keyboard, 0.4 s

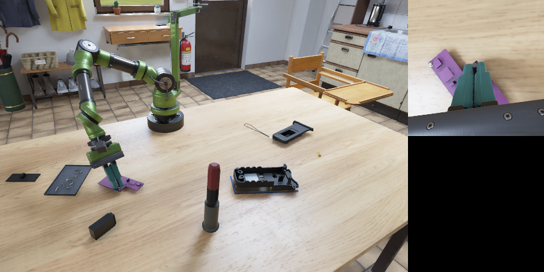R -258 554 616, 34 88 -33, -79 7 -61, 6. Camera 584, 2 52 86, 100 -3 0

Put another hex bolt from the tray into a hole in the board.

> r3 w1 x6
